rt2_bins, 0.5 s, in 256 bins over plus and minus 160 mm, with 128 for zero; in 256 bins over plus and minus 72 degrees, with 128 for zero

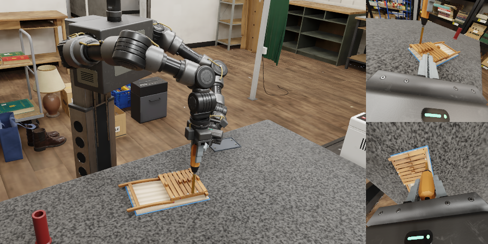R 606 -238 193, -2 -3 -100, 78 -62 1, 31. L 537 -29 101, 17 -97 -16, -99 -17 0, 2. Base. Camera 1051 -1158 829, -43 79 -44, 86 50 5

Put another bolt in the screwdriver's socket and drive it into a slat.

0 128 129 141 128 128 128 255 128 128 128 128 128 128 247 128 128 128
